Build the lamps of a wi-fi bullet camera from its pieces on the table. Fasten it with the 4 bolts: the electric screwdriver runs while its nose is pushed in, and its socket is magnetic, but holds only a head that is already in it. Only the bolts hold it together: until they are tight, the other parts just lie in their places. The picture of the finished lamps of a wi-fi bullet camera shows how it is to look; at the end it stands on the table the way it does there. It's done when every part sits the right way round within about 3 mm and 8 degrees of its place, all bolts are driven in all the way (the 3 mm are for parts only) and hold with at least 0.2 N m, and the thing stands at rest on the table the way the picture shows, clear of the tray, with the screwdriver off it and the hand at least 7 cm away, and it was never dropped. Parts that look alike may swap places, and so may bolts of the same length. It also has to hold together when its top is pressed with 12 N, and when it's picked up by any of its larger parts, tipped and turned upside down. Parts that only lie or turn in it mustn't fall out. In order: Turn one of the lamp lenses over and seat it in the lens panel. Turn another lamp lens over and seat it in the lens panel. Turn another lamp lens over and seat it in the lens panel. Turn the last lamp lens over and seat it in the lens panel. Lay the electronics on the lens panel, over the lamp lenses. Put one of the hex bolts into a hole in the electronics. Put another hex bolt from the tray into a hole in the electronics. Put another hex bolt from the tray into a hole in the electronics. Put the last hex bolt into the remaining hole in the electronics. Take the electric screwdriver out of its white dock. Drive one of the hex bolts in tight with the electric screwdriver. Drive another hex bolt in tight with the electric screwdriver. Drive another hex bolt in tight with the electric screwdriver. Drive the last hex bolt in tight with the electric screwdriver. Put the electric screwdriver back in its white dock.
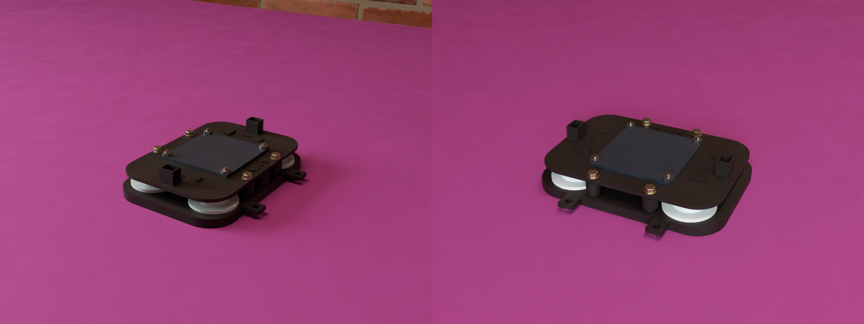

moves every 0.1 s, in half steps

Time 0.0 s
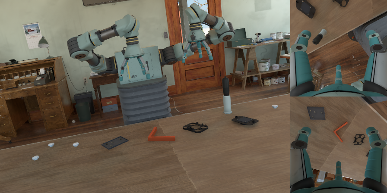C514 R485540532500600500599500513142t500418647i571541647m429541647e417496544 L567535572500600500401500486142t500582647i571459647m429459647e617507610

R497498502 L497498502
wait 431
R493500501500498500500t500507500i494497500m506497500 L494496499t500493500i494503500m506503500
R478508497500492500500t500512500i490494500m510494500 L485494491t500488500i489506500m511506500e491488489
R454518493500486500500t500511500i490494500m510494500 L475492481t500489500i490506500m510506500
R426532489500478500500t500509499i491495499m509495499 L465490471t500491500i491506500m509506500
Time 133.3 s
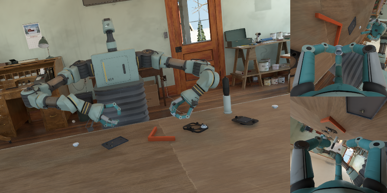C514 R450591525582556511487500599044t500470633i526515633m474515632e340547551 L522593523424565500446437445017t500517632i514492632m485492632e575552593

R359522508490500569500 L569524497505496428500
R359522511490500569500 L569526497503496426500
R360522513489498567500 L568526495503496426500
R361522514492498567500e481424515 L566530497501496426500m502501499
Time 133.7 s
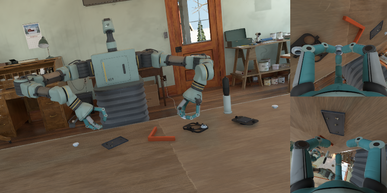C514 R428595526557582508487500599044t500470633i526515633m474515632e333533554 L534598522454589501427463443017t500517632i514492632m485492632e575544591

R363524516492498567500 L562530498502494428500
R364526515492500567500 L556530500501494430500
R373528513490500569500 L547536499501496443500
R386528510491500563500 L536542497501498459500
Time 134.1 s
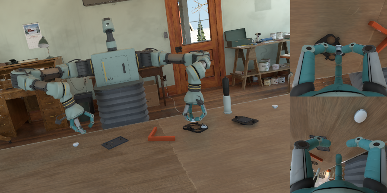C514 R406600529526597504487500599044t500470633i526515633m474515632e331523557 L544604521489599501420492440017t500517632i514492632m486492632e574539588

R404528507492498552500 L524546499499498476500
R424530506496498536500 L514546499
R451538505497498522500 L506532501499500493500
R474540505
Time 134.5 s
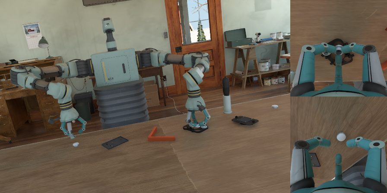C514 R392605529503600501487500599044t500470633i526515633m474515632e331520557 L548611521500600500420500440017t500517632i514492632m486492632e572541586

R490532503
R498518501500500503500 L500500503500500500500
L500498503
hold
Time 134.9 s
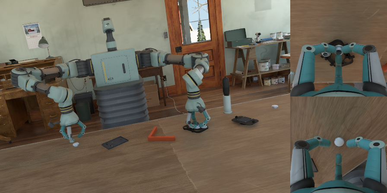C514 R391609529500600500487500599044t500470633i526515633m474515632e332522556 L548612521500600501420501440017t500517632i514492632m486492632e572542586

hold
hold
hold
hold
hold
Li498501499
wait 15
L500502503
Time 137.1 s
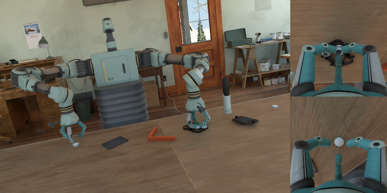C514 R391609529500600501487499599044t500470633i526515633m474515632e332522556 L548612521500600500420500440017t500517632i514492632m486492632e572542586

L499512506
L499520506
L501522504
L501518502
